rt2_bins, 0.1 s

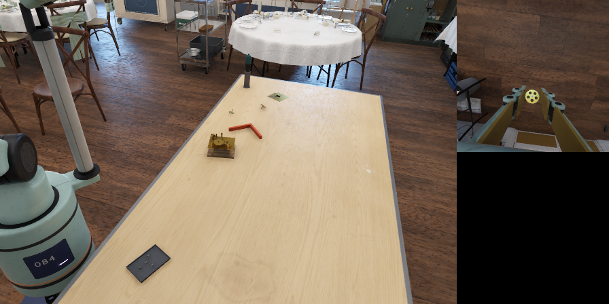R 897 -493 73, 11 -19 -98, 85 53 -1, 39. Base. Camera 949 67 867, -62 52 -59, 63 78 2

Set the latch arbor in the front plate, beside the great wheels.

0 128 128 128 128 128 128 255 128 128 130
